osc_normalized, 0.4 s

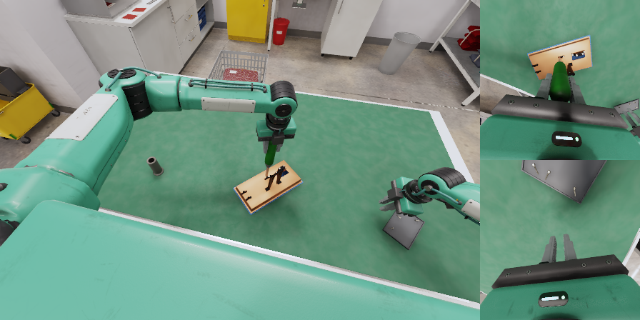R 510 -419 101, 9 11 -99, -100 -3 -9, 15. L 560 9 238, 3 0 -100, 34 -94 1, 33. Base. Camera 126 15 771, 56 14 -82, 23 -97 0

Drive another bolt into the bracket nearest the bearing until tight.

[0.039, -0.374, -0.117, -0.048, 0.121, -0.756, 0.81, 0.000, 0.000, 0.000, 0.000, 0.000, 0.000, 0.57, 0.000, 0.000, 0.000]
